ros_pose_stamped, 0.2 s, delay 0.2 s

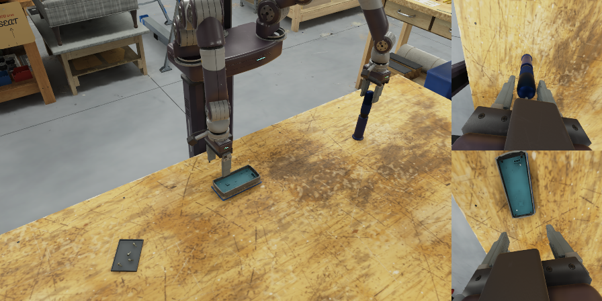R 432 -297 912, -1 0 -100, 100 1 -1, 80. L 462 382 966, 0 0 -100, 100 0 0, 48. Base. Camera 1237 -773 1767, -65 40 -65, 53 85 0
right_pose: {position: {x: 0.4316, y: -0.2975, z: 0.9120}, orientation: {x: -0.704, y: -0.710, z: 0.004, w: 0.004}}
right_gripper: {position: 0.0800}
left_pose: {position: {x: 0.4619, y: 0.3824, z: 0.9660}, orientation: {x: 0.707, y: 0.707, z: 0.001, w: 0.002}}
left_gripper: {position: 0.0476}
base: {forward: 0.0000, left: 0.0000, turn_left: 0.000}

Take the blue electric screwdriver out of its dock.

right_pose: {position: {x: 0.4315, y: -0.2976, z: 0.9119}, orientation: {x: -0.704, y: -0.710, z: 0.005, w: 0.002}}
left_pose: {position: {x: 0.4623, y: 0.3832, z: 0.9227}, orientation: {x: 0.707, y: 0.707, z: 0.003, w: 0.002}}
base: {forward: 0.0000, left: 0.0002, turn_left: 0.000}
